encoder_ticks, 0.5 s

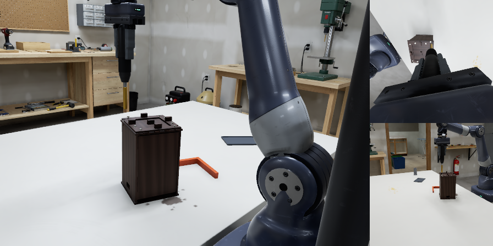R joints -4 28 46 0 106 -84, 535 30 374, -1 0 -100, 100 -4 -1, 33. Torso joints 405. Base. Camera -120 509 436, 64 -71 -29, -73 -68 6
2007,2369,2571,2047,3257,1088,33,405,0,0,2048

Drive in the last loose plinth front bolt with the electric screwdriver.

2013,2353,2618,2044,3223,1076,0,405,0,0,2048
